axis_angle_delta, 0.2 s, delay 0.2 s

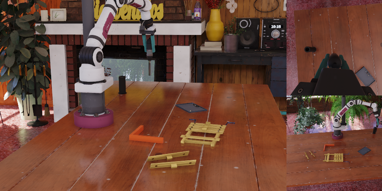R 149 530 256, 4 31 -95, 98 -18 -2, 33. Camera 556 -1611 514, -20 95 -23, 98 20 -1

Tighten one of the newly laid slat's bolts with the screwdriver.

position: 7.3 -4.1 -0.8; rotation: -0.02 -0.02 -1.00 8.9; gripper: 0.0
